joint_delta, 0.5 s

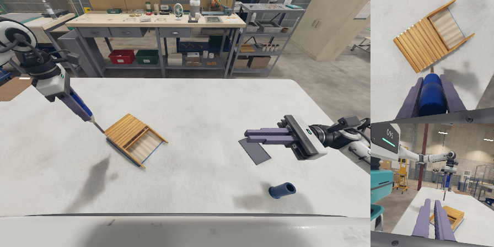R joints -9 63 -3 107 -28 74 -94, 340 -192 301, 0 100 0, 100 0 0, 10. L joints 82 64 -72 93 -92 101 -32, 469 386 256, -1 -1 -100, -87 -49 1, 37. Torso joints 409. Base. Head 0 52. Camera 145 1 611, 62 0 -79, 0 -100 0

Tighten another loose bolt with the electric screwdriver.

R499501502501501500500501 L462498487439469445438463 B500500500 E500501
